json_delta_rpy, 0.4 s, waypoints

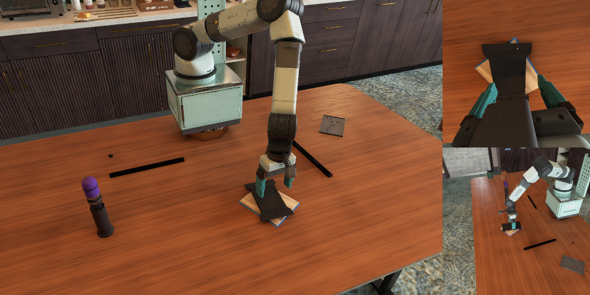R 482 69 820, 1 -1 -100, -6 100 -1, 88. Camera 1099 -329 1505, -76 28 -59, 35 94 -1

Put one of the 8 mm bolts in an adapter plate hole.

{"arm": {"position": {"x": -3.5, "y": 40.0, "z": 15.3}, "rotation": {"roll": 0.0, "pitch": 0.0, "yaw": 18.3}, "grip": 0.91}}
